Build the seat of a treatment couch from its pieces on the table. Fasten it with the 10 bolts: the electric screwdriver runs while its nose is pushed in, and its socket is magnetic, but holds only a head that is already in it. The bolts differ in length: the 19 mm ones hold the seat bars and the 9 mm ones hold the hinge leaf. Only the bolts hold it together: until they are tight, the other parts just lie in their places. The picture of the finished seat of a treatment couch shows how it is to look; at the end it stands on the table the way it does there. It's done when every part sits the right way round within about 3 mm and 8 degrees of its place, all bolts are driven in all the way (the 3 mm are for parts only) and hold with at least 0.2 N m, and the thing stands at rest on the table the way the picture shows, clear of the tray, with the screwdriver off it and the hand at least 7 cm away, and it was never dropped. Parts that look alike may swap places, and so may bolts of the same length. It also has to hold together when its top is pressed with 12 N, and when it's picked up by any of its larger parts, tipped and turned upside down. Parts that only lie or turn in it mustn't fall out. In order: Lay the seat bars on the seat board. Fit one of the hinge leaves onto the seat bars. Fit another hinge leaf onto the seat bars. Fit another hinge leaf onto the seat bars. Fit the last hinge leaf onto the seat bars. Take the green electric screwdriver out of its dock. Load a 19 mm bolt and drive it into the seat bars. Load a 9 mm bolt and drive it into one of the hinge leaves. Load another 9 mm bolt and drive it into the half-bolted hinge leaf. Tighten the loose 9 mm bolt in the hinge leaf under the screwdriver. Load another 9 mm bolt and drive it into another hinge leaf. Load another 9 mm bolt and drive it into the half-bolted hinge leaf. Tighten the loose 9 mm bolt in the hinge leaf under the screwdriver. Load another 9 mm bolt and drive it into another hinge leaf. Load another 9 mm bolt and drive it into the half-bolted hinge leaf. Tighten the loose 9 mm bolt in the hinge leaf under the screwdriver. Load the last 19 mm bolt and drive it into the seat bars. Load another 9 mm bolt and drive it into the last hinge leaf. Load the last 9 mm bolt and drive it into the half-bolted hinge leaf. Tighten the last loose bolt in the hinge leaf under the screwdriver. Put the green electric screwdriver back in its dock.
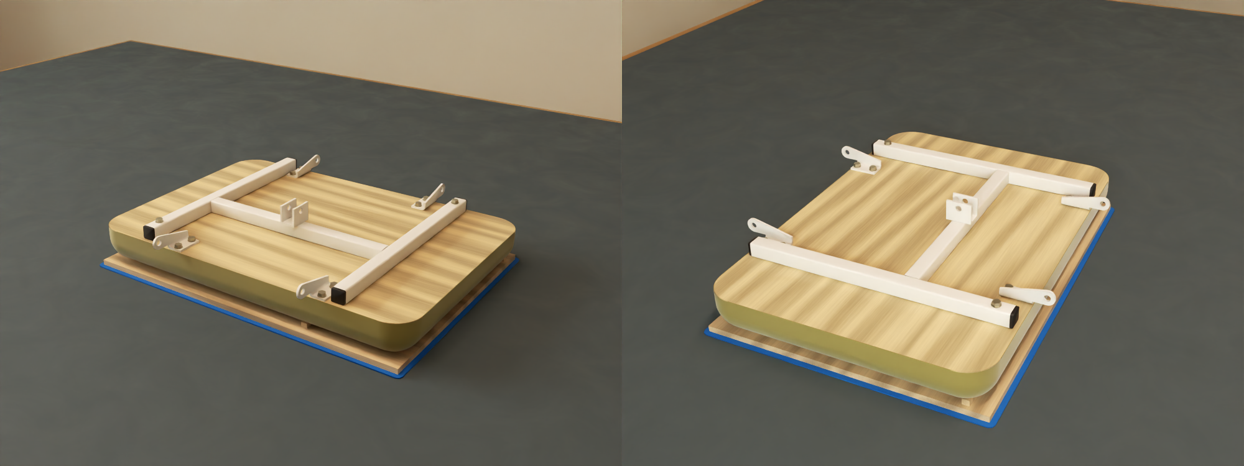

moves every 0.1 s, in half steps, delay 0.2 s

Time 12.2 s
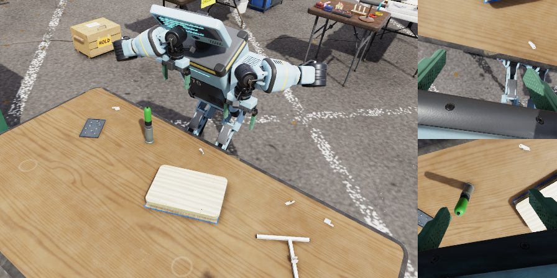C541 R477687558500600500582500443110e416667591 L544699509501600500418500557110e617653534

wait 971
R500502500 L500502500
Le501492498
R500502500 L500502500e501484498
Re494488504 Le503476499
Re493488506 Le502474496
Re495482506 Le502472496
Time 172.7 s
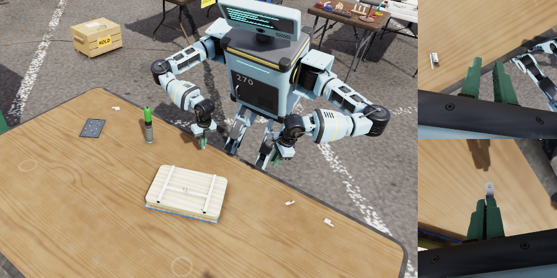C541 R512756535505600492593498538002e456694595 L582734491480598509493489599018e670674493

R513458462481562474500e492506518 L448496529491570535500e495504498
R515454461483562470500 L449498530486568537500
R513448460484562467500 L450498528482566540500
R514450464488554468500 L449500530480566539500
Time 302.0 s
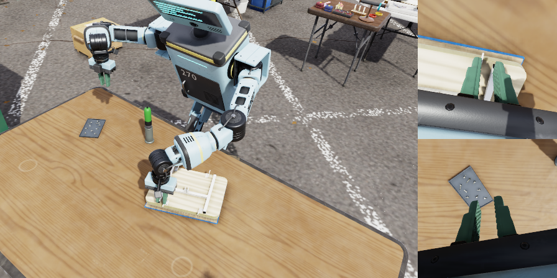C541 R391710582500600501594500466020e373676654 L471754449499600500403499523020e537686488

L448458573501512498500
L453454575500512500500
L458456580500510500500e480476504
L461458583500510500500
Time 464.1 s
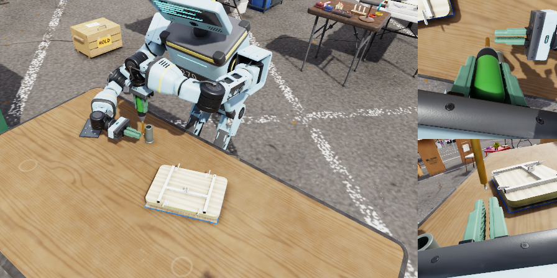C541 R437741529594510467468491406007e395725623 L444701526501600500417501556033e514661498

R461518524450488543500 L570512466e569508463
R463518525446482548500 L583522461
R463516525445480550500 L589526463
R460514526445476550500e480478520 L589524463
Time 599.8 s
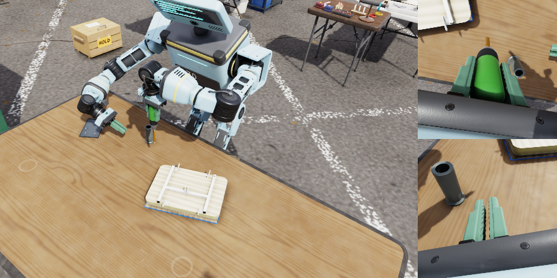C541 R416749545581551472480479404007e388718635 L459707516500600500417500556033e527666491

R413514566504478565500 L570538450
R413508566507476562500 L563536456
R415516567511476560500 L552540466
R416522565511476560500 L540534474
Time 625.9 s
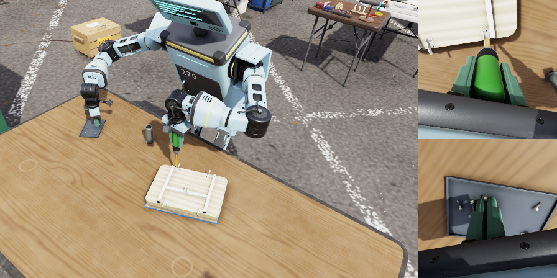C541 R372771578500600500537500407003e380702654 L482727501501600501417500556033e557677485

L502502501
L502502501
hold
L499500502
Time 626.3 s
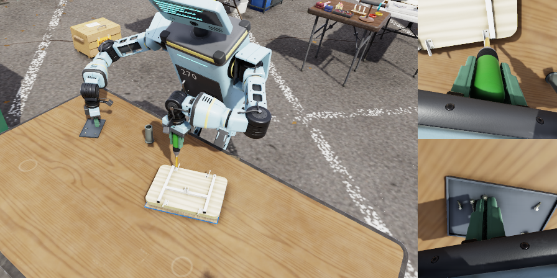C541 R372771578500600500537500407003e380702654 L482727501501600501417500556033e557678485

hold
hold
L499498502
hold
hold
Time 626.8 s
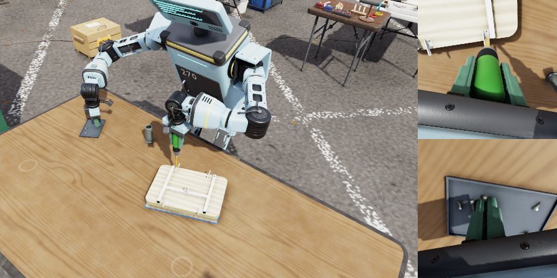C541 R372771578500600500537500407003e380702654 L482728502501600501417500556033e557678485

L498500499
L498502499
L500502500
hold
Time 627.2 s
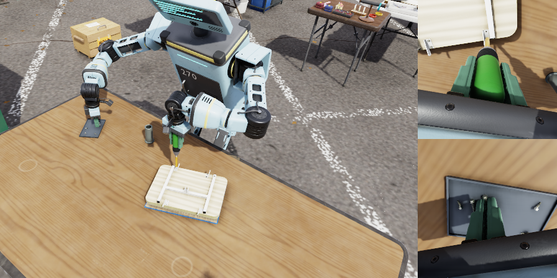C541 R372771578500600500537500407003e380702654 L482728502501600501417500556033e557678485

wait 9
L500500500
L500502500
hold
L500500500
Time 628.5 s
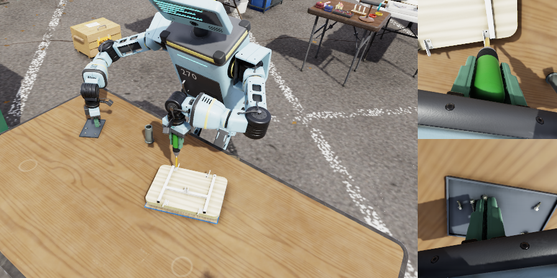C541 R372771578500600500537500407003e380702654 L482728502501600501417500556033e557679485

hold
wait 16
R500500500
R500494500
R503482497501502498500
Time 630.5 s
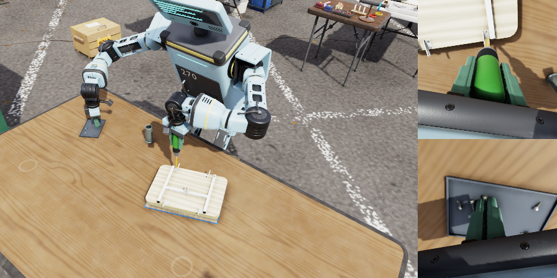C541 R372771578500600500537500407003e380702654 L482729502501600500417500556033e557679485

R511462490498504495500
R524448480497506488500 L500500500
R543444469493512477500e492488488 L500504500
R560446459490518469500 L500506500e501498498
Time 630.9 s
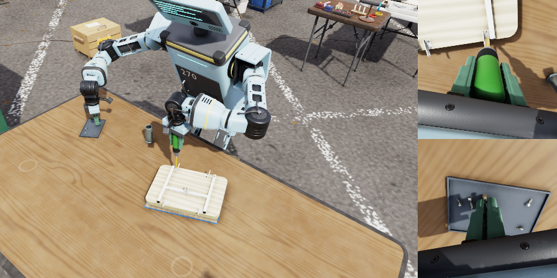C541 R375764576505600499535497406003e379700653 L482729502501600500417500556033e557679485

R570460450491520461500 L500508500
R578474443492522455500 L500508500
R583486436493524453500
R587490434493524451500
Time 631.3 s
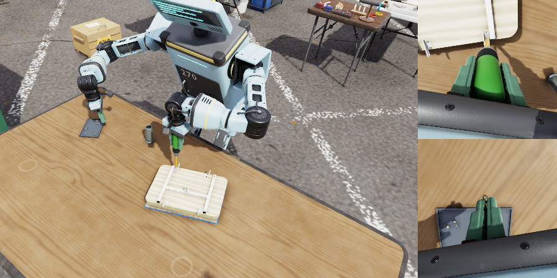C541 R390755566532594489517483403003e379702648 L482729502501600500417500556033e557678484

R587490434497522448500
R584488435499522449500
R581482436499520449500e522536461
R580474439501518450500
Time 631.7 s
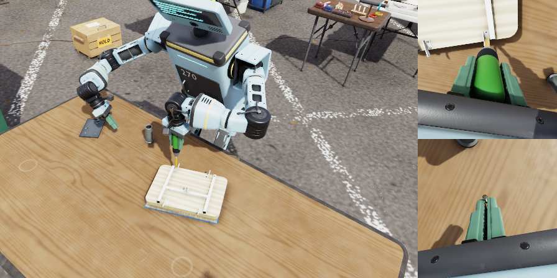C541 R409752551562576479492479402003e383711639 L482729502501600500417500556033e557678484

R578468438503516449500
R578466438503514449500 L500508500
R576464438502512451500
R572466442504510456500
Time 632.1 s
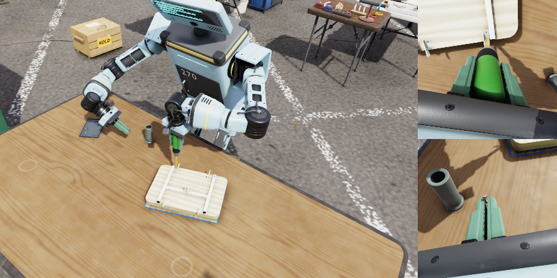C541 R427745538583548471474488404003e389720630 L482730502501600500417500556033e557678485

R562476455505506465500
R547486468502504475500
R530496483
R516502494500502496500 L500508500
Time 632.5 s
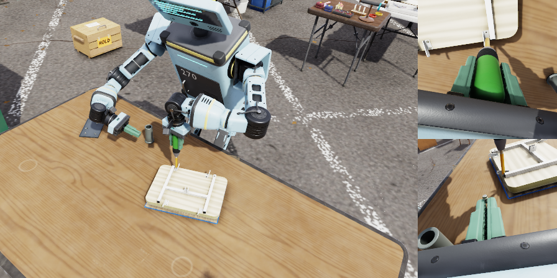C541 R440740528592525468467500406003e396727622 L482730502501600501417500556033e557678485

hold
R501500498 L501506498
L500502500
L500500500
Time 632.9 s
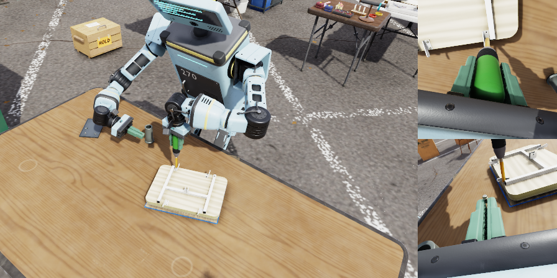C541 R442740527592523467466500406003e398728622 L482730502501600501417500556033e557678485

L500500500
L500500500
L500500500
hold
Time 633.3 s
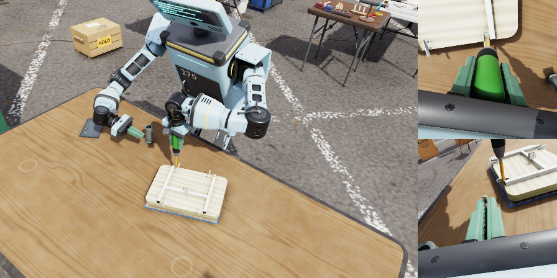C541 R442740527592523467466500406003e398728622 L482729502501600501417500556033e557678485

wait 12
L500498500
L500492500
L494480504
L483464510
L468456518
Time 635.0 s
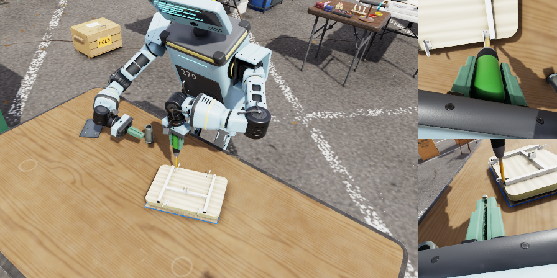C541 R442740527592523467466500406003e398728622 L482729502501600501417500556033e557678485

L451452526
L436448535
L428446544
L423446549e413464523
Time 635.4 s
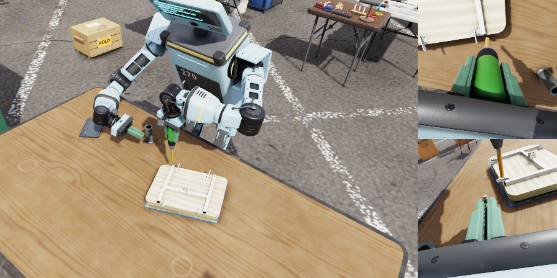C541 R442740527592523467466500406003e398728622 L473719506501600501417500556033e544673485

L421448546
L422450542
L428458543
L437464542
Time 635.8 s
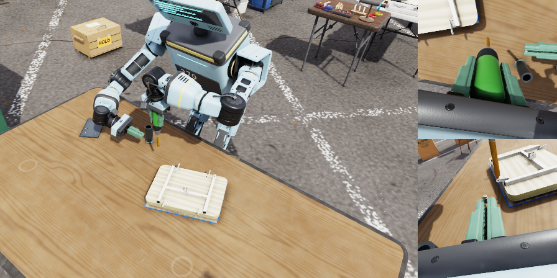C541 R442740527592523467466500406003e398727622 L458709515501600501417501556033e530667490

L450476533
L465486519
L482496507
L493500501
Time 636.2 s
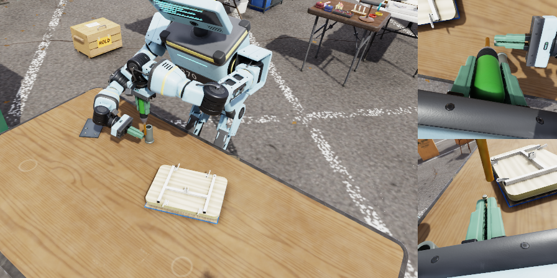C541 R442740527592523467466500406003e398727622 L444701524501600501417501556033e513662498

hold
hold
hold
hold
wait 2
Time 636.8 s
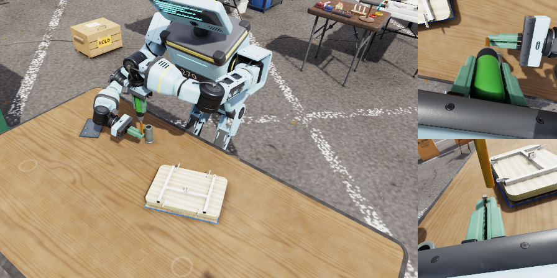C541 R442740527592523467466500406003e398727622 L442701524501600500417500556033e513663499

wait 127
L500500500
L502502505
L502506510
L501508512
L501510512
L501508507e501498498
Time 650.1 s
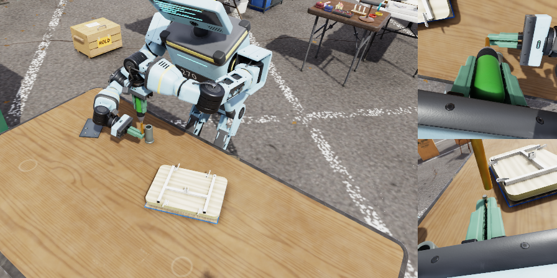C541 R442740527592523467466500406003e398727622 L442702525501600500417500556033e512663499

L501506503
L500504500
L497502501
R500502500499498497500 L499506502
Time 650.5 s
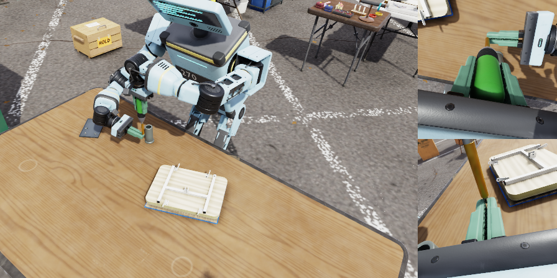C541 R442740527592523467466500406003e397728622 L442704527501600501417500556033e512664498

R500500500498498495500
R501498498496500489500 L500502500
R500496500494502484500 L500502500
R500496500493502482500
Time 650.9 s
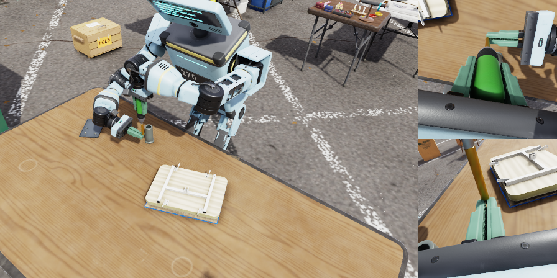C541 R442740527592521468467500406003e398728621 L442705527501600500417500556033e512664499

R501496498494500484500e515506496
R501498498495500487500 L500504500
R501498498497500492500 L500506500
L502510501
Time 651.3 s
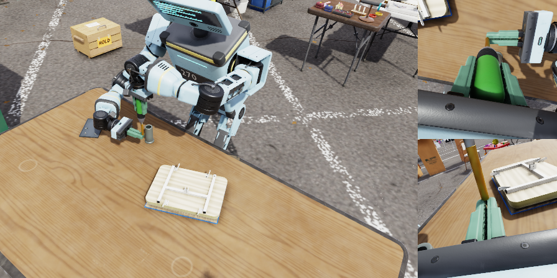C541 R442740527594509467466500406003e401731621 L442705527500600500417500556033e512664499

L500508500
R500496500
L502506501
R500496500499500497500
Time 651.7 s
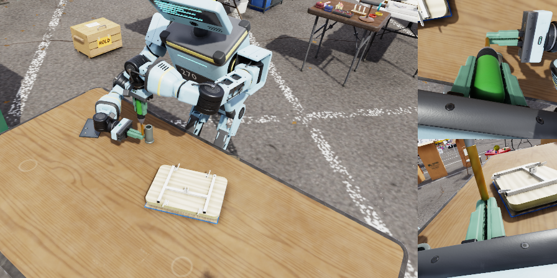C541 R442740526594505467466500406003e402732621 L442706527501600500417500556033e512664499

L502504501
L501500498
L501498498
L502496501
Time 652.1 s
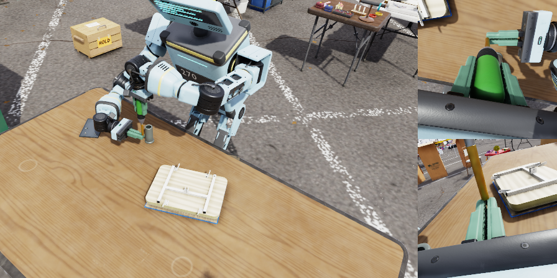C541 R443740526594505466466500406003e402732621 L442706527500600500417500556033e513664498

L502496501
hold
hold
hold
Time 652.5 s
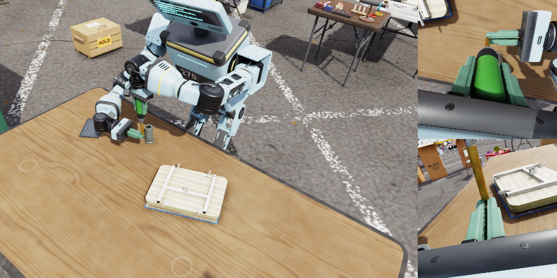C541 R443740526594504466466500406003e402732621 L442705527500600500417500556033e513664498

hold
hold
hold
hold
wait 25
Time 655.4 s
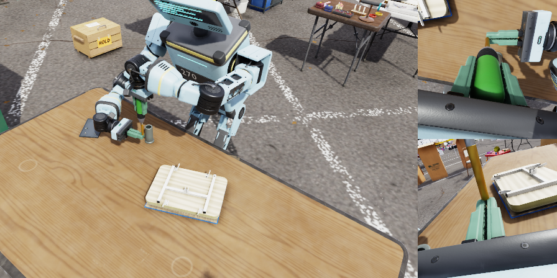C541 R443740526594504466466500406003e402732621 L442705527500600501417500556033e513664498

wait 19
R500500500500500500506
hold
hold
hold
R499500502
R495500502 L502492501
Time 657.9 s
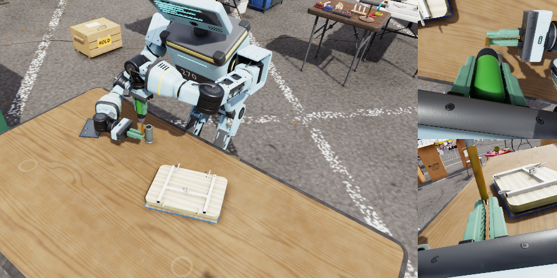C541 R442740526594504466466500406007e402732621 L442705527501600500417500556033e513664499

R488498503 L502486501
R474498510505500504500 L503480497
R460502517511500509500 L508478493
R440512526520502518500 L521484483
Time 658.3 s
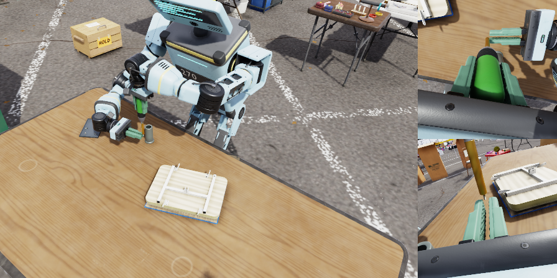C541 R440740527594505466466500406007e402731621 L442704527501600501417500556033e513663499

R421522535532504527500 L535496472
R408530540541508536500 L551512459
R404536543547512543500 L561526451
R402536544549516546500 L566534446
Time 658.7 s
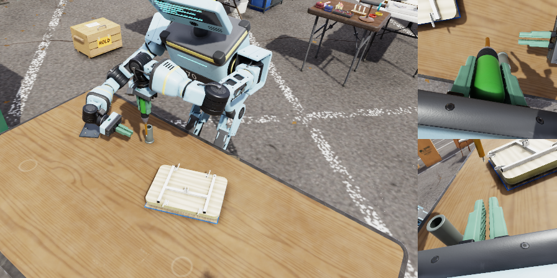C541 R423744534589531468462515409007e391722627 L450702521500600500417500556033e520664494

R400532543549518546500 L567536444
R396524546547520547500e462438520 L567536442e580518472
R397516550542524547500 L568536441
R396514552540528548500 L566534446
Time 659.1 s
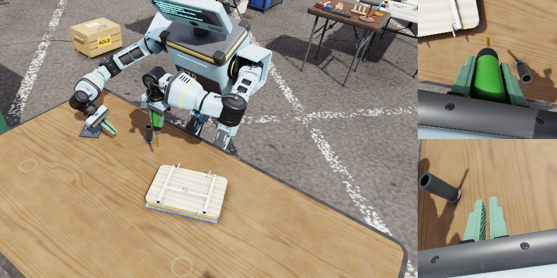C541 R401751544567570476442529424007e382709632 L465711508500600501417500556033e538669487

R398516551537528549500 L560534454
R403524551533530550500 L549532465
R406530552529530548500 L536528474
R417538544524526544500 L518518488
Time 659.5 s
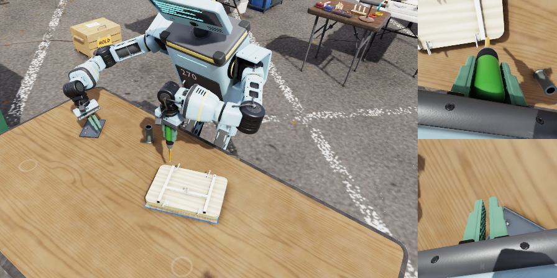C541 R378755555531594488418521447007e378700637 L478719498500600501417500556033e553674484

R431542533519522537500e497494501 L506512496
R452544520513514525500 L502506501
R468540512506508516500
R487530505503504508500
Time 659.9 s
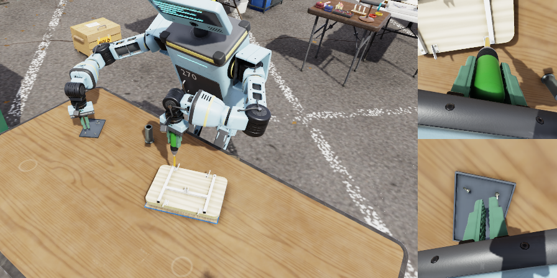C541 R362764563504600499407503464007e377699638 L480722497501600501417500556033e556676484

R497518503
hold
R502502501
hold
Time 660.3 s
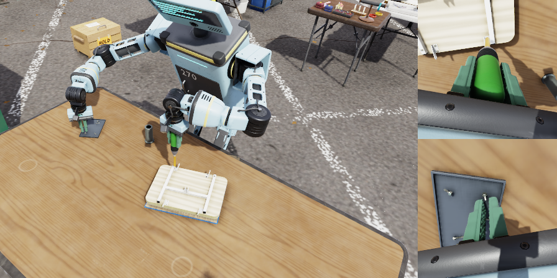C541 R361768564500600501406500466007e378700637 L481722497501600501417500556033e556676484

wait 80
R500502500
R499506502500498500500
R499510502
R499512502500498500500
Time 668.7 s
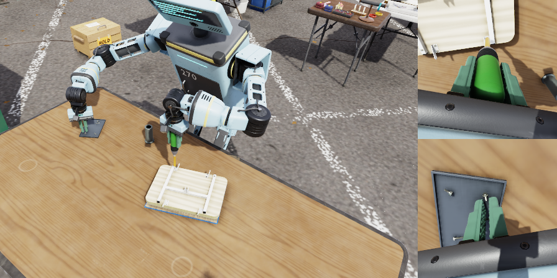C541 R361769564500600500406500466007e378701638 L481722497501600501417500556033e556676484

R502510501
R502506501498498499500
R500504500
hold
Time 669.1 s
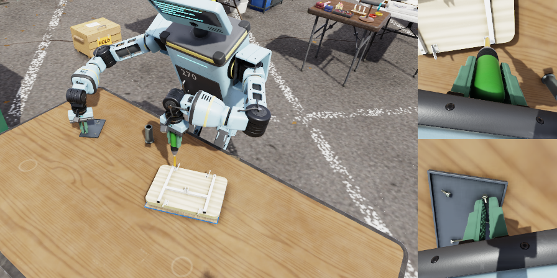C541 R361771564500600500407500464007e378701638 L481722497501600501417500556033e556676484

hold
hold
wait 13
R500502500500500500503
R500502500500500500503
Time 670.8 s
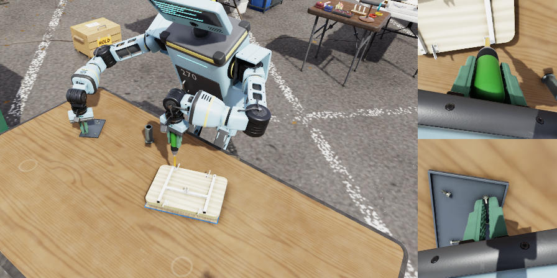C541 R361771564500600500407500464007e378701638 L481722497501600501417500556033e556676484

R498502499500500500496
hold
hold
hold
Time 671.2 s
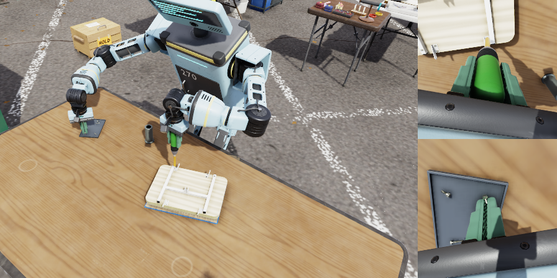C541 R361771564500600500407500464003e378701638 L481722497501600501417500556033e556676484

hold
hold
hold
hold
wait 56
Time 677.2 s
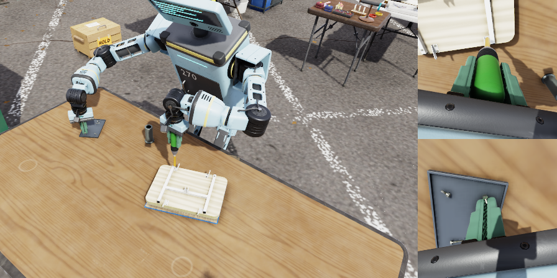C541 R361771564500600500407500464003e378701638 L481722497501600501417500556033e556676484

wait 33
L500502500
L501508503
L500514504
L500518504e502502501
L500516504
L501510503
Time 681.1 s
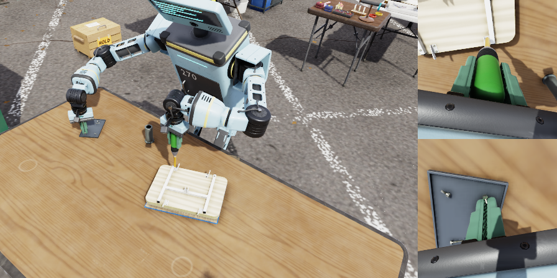C541 R361771564500600500407500464003e378701638 L481725497501600501417500556033e556677484

L502506501
L501502498
L501502498
L500504500
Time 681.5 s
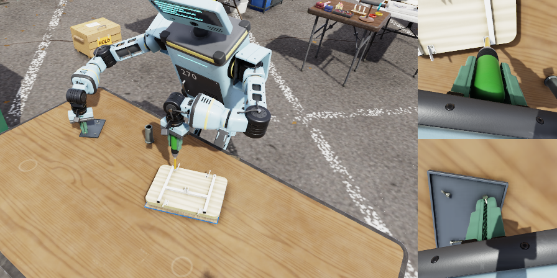C541 R361771564500600500407500464003e378701638 L481727498501600501417500556033e556677485

L499504502
L499506502
hold
hold
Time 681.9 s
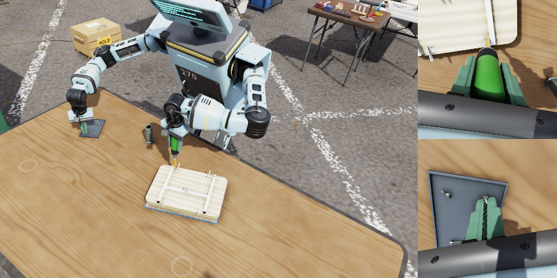C541 R361771564500600500407500464003e378701638 L481728498501600501417500556033e557678485

hold
hold
hold
hold
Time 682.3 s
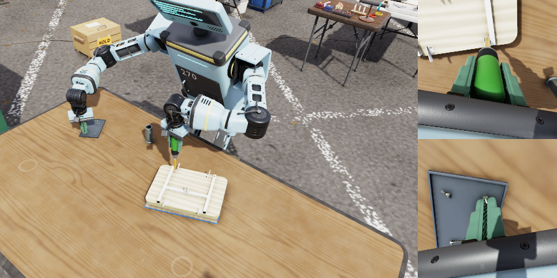C541 R361771564500600500407500464003e378701638 L481729498501600501417500556033e556678485

hold
hold
hold
hold
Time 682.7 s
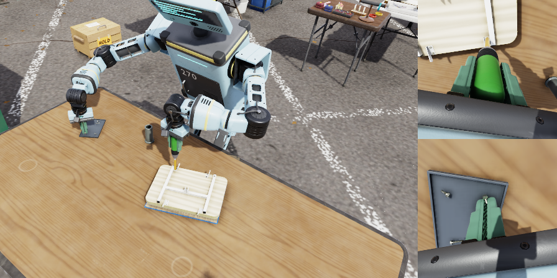C541 R361771564500600500407500464003e378701638 L481729498501600501417500556033e557678485

hold
L500500500
L500502500
L500504500
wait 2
